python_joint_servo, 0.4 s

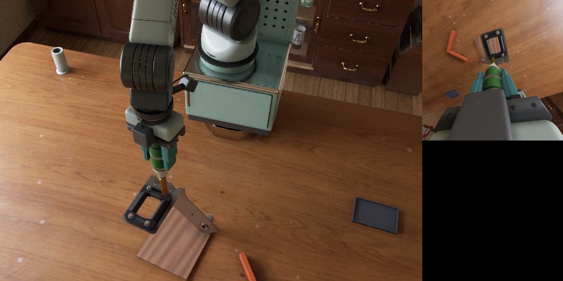R joints 27 22 30 106 -13 55 23, 446 -59 333, 1 0 -100, -27 -96 0, 38. Camera 923 170 1002, -62 -16 -77, -26 96 1
arm.servo_j([0.479, 0.381, 0.519, 1.842, -0.226, 0.965, 0.408])
arm.gripper.move(0.038)

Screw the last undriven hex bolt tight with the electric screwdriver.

arm.servo_j([0.474, 0.385, 0.516, 1.844, -0.231, 0.958, 0.413])
arm.gripper.move(0.028)
